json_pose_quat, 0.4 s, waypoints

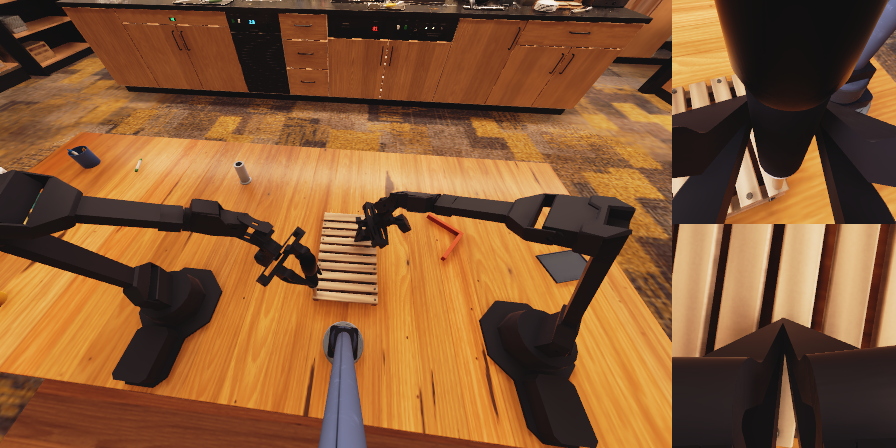R 299 -20 46, -11 44 -89, 97 23 0, 0. L 111 83 162, -32 -82 -48, -93 36 0, 30. Camera -87 8 659, 58 6 -81, 11 -99 0
{"right": {"position": [0.299, -0.020, 0.046], "rotation": [0.183, -0.603, -0.763, -0.145], "gripper": 0.000}, "left": {"position": [0.111, 0.083, 0.162], "rotation": [0.420, 0.486, -0.711, 0.288], "gripper": 0.030}}

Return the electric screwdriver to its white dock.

{"left": {"position": [0.116, 0.080, 0.204], "rotation": [0.422, 0.494, -0.704, 0.287], "gripper": 0.025}}
